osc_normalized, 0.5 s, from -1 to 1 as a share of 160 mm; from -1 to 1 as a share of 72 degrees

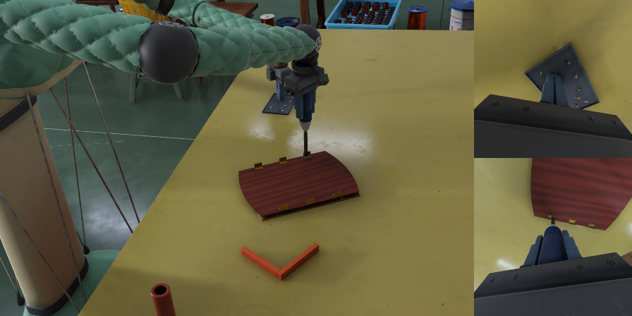R 787 161 933, -1 3 -100, -54 -84 -2, 36. L 623 555 776, 0 0 -100, 65 -76 0, 2. Camera 1040 -1172 1655, -28 80 -54, 96 28 -9

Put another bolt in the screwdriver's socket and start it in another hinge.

[-0.004, 0.002, -0.021, 0.000, 0.000, 0.000, 1.00, 0.000, 0.001, 0.000, 0.000, 0.000, 0.000, 0.99]
